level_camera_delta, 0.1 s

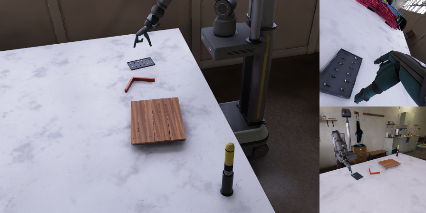R -164 954 1914, 1 98 -21, -100 0 -6, 59, tips 13 -9 103, 12 88 104, 5 37 63. Base. Camera 1802, -4 59 80, 100 6 0

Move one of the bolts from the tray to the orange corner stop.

R496505488500495500483t500513495i500489496m500500500
